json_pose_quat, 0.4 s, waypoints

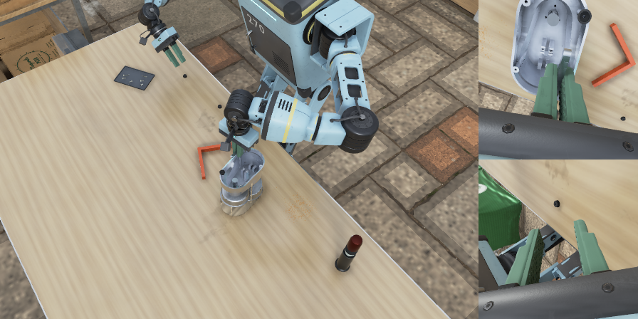R 317 -255 152, -9 77 -63, 38 -55 -74, 34. L 436 294 267, 1 -2 -100, 25 -97 2, 5. Base. Camera 878 887 1327, -33 -44 -83, -80 60 0
{"right": {"position": [0.317, -0.255, 0.152], "rotation": [0.429, -0.881, -0.197, -0.043], "gripper": 0.034}, "left": {"position": [0.436, 0.294, 0.267], "rotation": [0.009, 0.992, 0.126, 0.002], "gripper": 0.005}, "base": [0.000, 0.000, 0.000]}

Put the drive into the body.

{"right": {"position": [0.291, -0.310, 0.092], "rotation": [0.338, -0.779, -0.492, -0.189]}, "left": {"position": [0.436, 0.306, 0.262], "rotation": [0.006, 0.992, 0.127, 0.002], "gripper": 0.000}}
